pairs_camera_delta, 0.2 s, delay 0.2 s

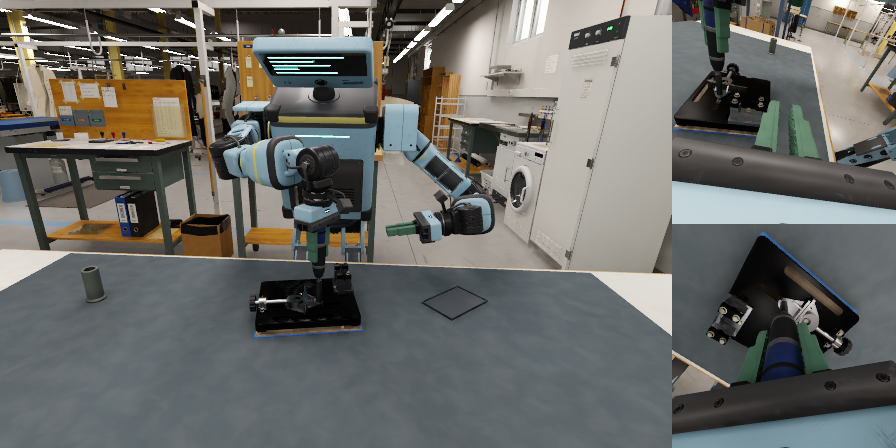R -40 68 840, -1 94 33, -56 27 -78, 31. L 147 18 981, -99 14 3, -1 -34 94, 13. Base. Camera 1271, 1 -94 -33

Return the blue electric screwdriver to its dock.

R: position x=-8 y=-23 z=-7 rotation rx=+0.1 ry=-0.7 rz=-0.2 grip=-31 | L: position x=+0 y=+0 z=+0 rotation rx=+0.1 ry=-0.1 rz=+0.0 | base forward=+0 left=+0 turn_left=+0.0
